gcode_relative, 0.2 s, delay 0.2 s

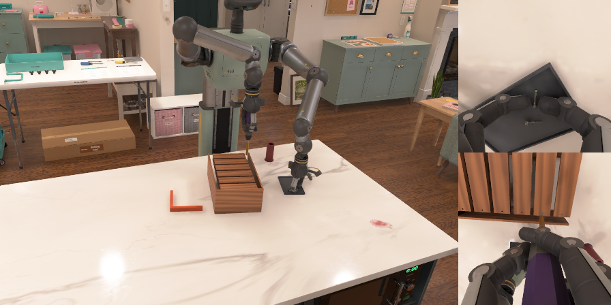R 466 -95 1037, 5 0 -100, -99 12 -5, 23, tips 0 -11 144, 23 -8 141, 0 30 146, -23 -9 141. L 594 106 764, -5 5 -100, 57 -82 -7, 8, tips 0 13 129, 23 -103 129, 0 -12 131, -23 -103 129. Base. Camera 1864 -816 1729, -81 36 -46, 38 92 5

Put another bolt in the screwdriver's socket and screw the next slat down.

T1 G91 G1 X0.0 Y0.0 Z0.0 A0.0 B0.0 C0.0 S8.3
T1 M100 (ring) 0.0 1.6 0.5
T2 G91 G1 X-0.3 Y0.5 Z-0.9 A0.0 B0.0 C0.0 S8.7
